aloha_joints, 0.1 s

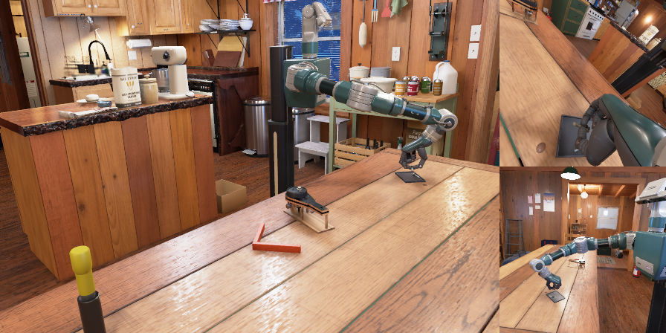R joints 81 27 -101 54 100 -109 -158, 555 -227 38, 2 -11 -99, -99 -13 -1, 0, tips 18 37 106, 19 53 107, 6 45 62, -10 43 56, -22 42 51. Torso joints 640. Base. Camera 739 -1832 558, -47 83 -30, 88 48 -4
[1.414, 0.463, -1.770, 0.935, 1.741, -1.903, -2.757, 0.00, 0.018, 0.037, 0.106, 0.019, 0.053, 0.107, 0.006, 0.045, 0.062, -0.010, 0.043, 0.056, -0.022, 0.042, 0.051, 0.640, 0.000, 0.000, 0.000]

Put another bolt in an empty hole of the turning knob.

[1.405, 0.502, -1.684, 0.894, 1.844, -1.911, -2.653, 0.00, 0.019, 0.042, 0.104, 0.020, 0.048, 0.105, 0.006, 0.045, 0.063, -0.010, 0.043, 0.055, -0.021, 0.041, 0.052, 0.640, 0.000, 0.000, 0.000]
